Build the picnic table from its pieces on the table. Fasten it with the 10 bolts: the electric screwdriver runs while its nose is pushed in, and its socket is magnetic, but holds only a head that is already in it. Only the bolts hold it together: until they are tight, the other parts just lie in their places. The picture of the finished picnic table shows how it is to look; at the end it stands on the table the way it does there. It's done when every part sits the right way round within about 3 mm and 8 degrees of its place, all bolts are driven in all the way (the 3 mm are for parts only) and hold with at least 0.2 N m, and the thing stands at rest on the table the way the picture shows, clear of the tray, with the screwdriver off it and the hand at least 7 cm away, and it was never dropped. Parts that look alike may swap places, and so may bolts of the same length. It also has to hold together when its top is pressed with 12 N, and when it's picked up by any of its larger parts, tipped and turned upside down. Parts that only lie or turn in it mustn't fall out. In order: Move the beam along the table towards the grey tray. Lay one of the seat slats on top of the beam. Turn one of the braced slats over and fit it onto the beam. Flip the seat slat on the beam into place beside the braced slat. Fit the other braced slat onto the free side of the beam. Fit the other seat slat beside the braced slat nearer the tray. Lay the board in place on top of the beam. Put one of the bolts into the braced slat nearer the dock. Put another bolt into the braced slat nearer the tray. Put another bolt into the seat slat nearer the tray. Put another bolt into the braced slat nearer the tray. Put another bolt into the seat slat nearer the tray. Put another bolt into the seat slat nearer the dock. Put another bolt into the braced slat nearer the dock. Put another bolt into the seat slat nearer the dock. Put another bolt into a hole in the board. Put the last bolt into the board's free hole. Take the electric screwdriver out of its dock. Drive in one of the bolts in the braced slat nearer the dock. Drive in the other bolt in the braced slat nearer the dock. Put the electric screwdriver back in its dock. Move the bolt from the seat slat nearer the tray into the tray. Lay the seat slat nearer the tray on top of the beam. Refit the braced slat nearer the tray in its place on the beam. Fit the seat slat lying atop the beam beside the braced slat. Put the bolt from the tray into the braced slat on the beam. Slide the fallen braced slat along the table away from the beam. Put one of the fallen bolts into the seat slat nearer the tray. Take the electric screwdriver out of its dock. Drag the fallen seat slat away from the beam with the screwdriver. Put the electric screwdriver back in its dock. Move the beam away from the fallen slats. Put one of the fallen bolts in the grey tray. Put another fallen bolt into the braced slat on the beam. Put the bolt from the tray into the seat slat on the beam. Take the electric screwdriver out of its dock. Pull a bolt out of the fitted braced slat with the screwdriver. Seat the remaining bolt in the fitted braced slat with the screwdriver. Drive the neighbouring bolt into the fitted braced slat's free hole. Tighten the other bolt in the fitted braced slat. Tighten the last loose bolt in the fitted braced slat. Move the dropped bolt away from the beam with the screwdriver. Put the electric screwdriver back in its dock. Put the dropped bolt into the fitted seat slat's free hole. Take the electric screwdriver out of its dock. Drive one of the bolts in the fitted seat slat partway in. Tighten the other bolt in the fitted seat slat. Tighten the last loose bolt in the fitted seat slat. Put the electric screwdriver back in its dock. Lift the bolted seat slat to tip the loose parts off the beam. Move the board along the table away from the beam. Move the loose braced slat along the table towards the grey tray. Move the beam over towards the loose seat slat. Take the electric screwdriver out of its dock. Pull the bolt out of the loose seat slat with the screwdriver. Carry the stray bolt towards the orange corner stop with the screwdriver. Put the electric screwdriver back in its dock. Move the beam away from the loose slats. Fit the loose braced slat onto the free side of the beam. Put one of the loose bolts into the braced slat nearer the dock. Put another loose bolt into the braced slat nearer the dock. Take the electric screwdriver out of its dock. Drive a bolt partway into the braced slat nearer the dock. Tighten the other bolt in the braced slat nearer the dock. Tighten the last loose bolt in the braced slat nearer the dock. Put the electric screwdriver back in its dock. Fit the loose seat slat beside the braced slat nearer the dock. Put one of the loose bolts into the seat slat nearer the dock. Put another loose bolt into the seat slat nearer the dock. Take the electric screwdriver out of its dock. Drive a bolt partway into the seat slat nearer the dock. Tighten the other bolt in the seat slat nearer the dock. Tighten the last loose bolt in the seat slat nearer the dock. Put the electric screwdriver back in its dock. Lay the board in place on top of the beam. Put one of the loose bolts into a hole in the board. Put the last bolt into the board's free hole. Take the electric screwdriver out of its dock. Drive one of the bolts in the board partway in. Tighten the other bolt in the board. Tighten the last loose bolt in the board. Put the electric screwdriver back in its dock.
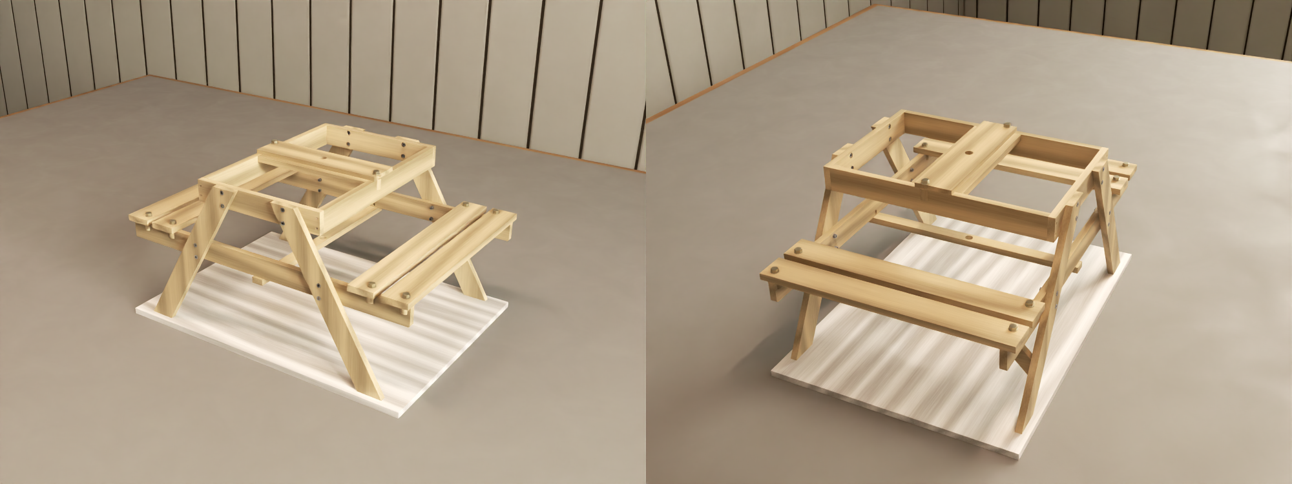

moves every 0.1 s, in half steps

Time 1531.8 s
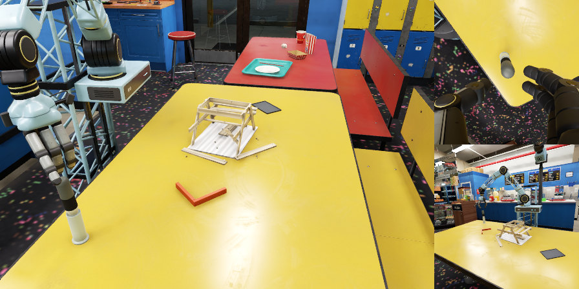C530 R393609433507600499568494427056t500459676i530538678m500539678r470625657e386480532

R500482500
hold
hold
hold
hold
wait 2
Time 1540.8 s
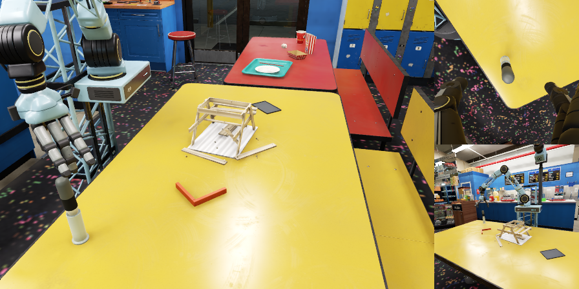C530 R395607436507600500571495430144t500415676i530625657m500583679r470625657e386477535

R554496569497478501500t500509499m500490499
R563496577497474501500t500507499m500490499
R564494580500474500500t500506499m500490499
R562494579502474501500t500506500m500490500
R564496580500474500500t500507500m500489500
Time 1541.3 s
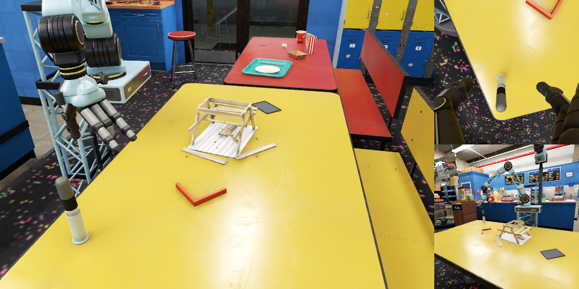C530 R413605459507600500587494450114t500428676i530625657m500565678r470625657e390470549

R566500581500474500500t500508500m500489500
R566500581501472498500t500509500m500489500
R564498580501474498500t500509500m500489500
R565496582500474500500t500508500m500488498
R565498582500474500500t500508500m500488493
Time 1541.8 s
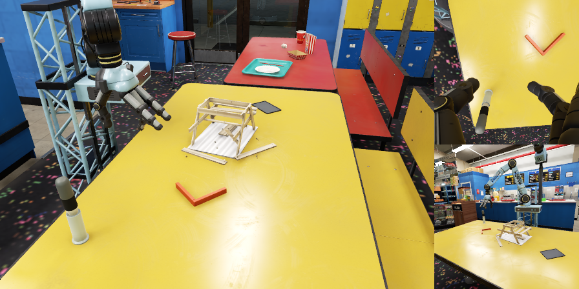C530 R429605479507600501596494471089t500438676i530625657m500550677r470625657e392464563

R565500582500474500500t500509500m500488488
R562502583500474500500t500509500m500489485
R563502586503474499500t500510500m500490489
R564500584503474499500t500510495m500491494
R565502582500472500500t500511490m500490498
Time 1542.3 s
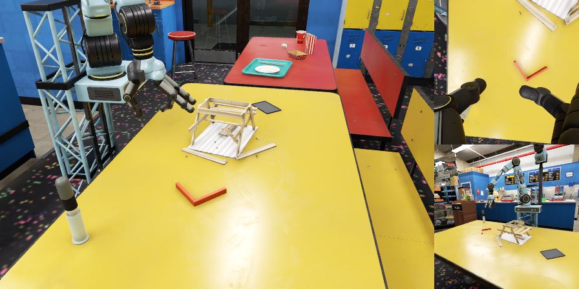C530 R448606504506600502600494498054t500452674i530625657m500530660r470625657e394461574

R565502582500472500500t500511486m500490500
R563500581501474498500t500510486m500489500
R562496579501474498500t500510491m500489500
R562496579501474498500t500508495m500494499
R561496580500474500500t500507499m500494500
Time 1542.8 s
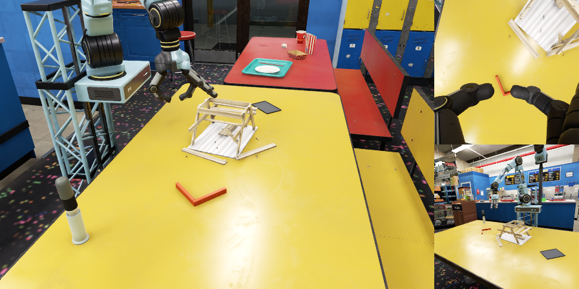C530 R464605524506600503598494521026t500467658i530625657m500516660r470625657e396460581

R564498580500474500500t500506500
R564498580501474498500t500506501m500497500
R564498580501474498500t500507501
R566496581501474498500t500509500e513502500
R565496582501474498500
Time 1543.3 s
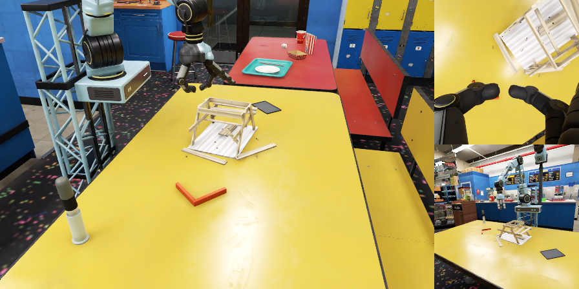C530 R483604548505600503588494547012t500478658i530625657m500513660r470625657e400460584

R563496581500474500500t500503498i500499501m500495497r500499501
R565496582500472500500t500506496i500496504m500487493r500496503
R563498581501472498500t500510493i500492507m500481488r500492506
R561498580501474498500t500510495i500491507m500485491r500492506
R561496580501474498500t500499503i500496503m500510506r500499501
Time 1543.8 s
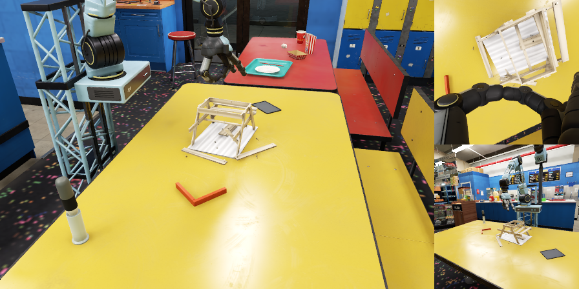C530 R500603570504600504573495568000t500484655i530616664m500503654r470617663e408462583

R557498576500476500500t500501503i500507494r500507494
R552498564500478500500
R540500549501484498500
R527500535501490498500i500502498
R513500518501494498500
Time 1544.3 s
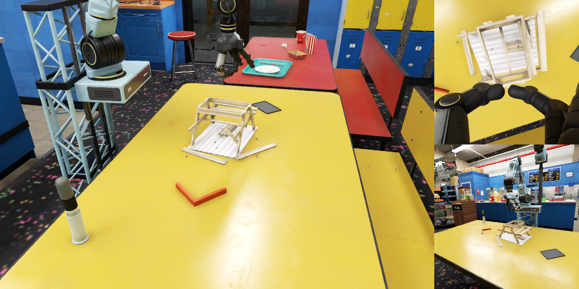C530 R510603584503600504562495578004t500485657i530624657m500512660r470624657e416464582

R506500506
hold
hold
hold
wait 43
R499500502500502500500
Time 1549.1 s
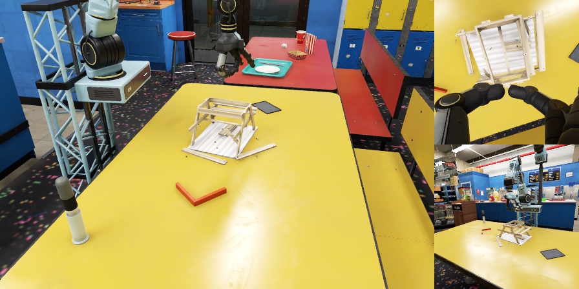C530 R511603584504600504562494579004t500485658i530625657m500513660r470624657e417464582

R501504507500508500500
R503508515500516500500
R505516528500532500500
R508524540500546500500
R510528549500556500500
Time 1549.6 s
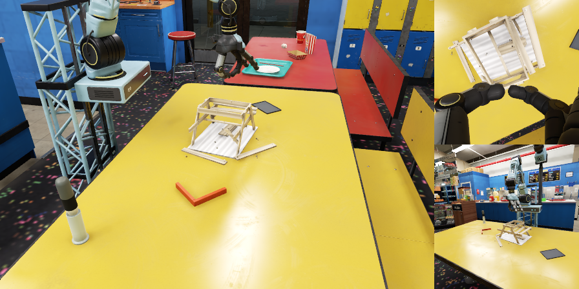C530 R512607590504600503578495562004t500485658i530625657m500513660r470625657e420465585

R510528553500560500500
R510528553500562500500
R508528552500564500500
R509526548500560500500
R507524542501552498500
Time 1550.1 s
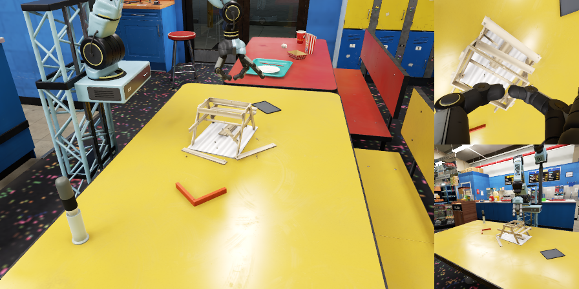C530 R515615604505600500600495509004t500485658i530625657m500513660r470625657e428467592

R505520532501540498500
R504514522500526500500
R503506511500512500500
hold
hold
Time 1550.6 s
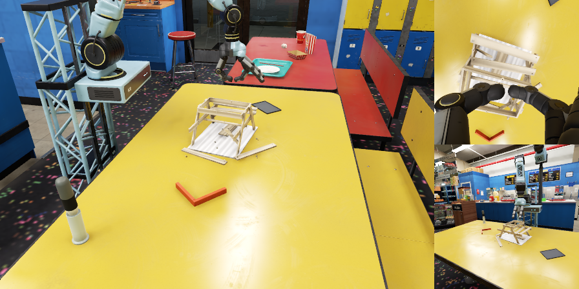C530 R516618609505600499599495487004t500485658i530625657m500513660r470625657e431468596

hold
hold
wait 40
Rt500499500m500501500
R495506504500496500500t500497500m500503500e502502492
R490516510500488500500
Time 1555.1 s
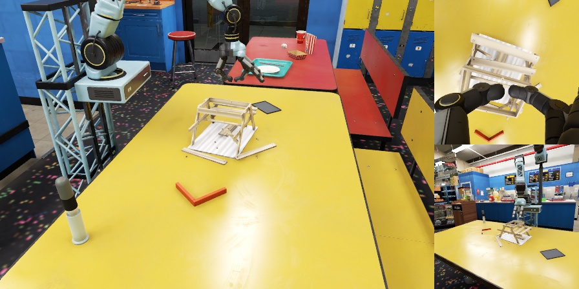C530 R516618609505600499599495488006t500484658i530625657m500513660r470625657e431468595

R477528522500474500500
R467540532500462500500
R459550542500450500500
R455556546500442500500
R451558549499442502500
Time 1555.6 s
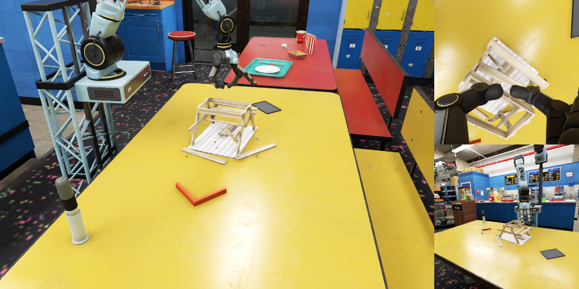C530 R508628617505600501598495521010t500482658i530625657m500515660r470625657e435470594

R452558547499444502500
R460554540502454501500
R469546529502468501500
R482532517500482500500
R492520511500492500500
